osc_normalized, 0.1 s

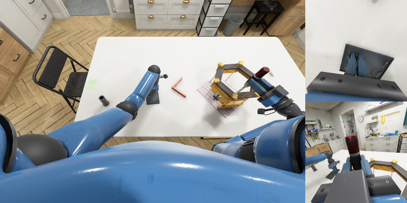R 430 -471 356, 86 51 0, 51 -86 0, 29. L 579 -8 17, 0 0 -100, -98 -20 0, 10. Base. Head 0 64. Camera 93 -1 826, 44 0 -90, 0 -100 0

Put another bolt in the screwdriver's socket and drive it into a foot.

[0.000, 0.000, 0.000, 0.000, 0.000, 0.000, 1.00, 0.004, 0.002, -0.008, 0.000, 0.000, 0.000, 0.79, 0.000, 0.000, 0.000, 0.000, 0.000]
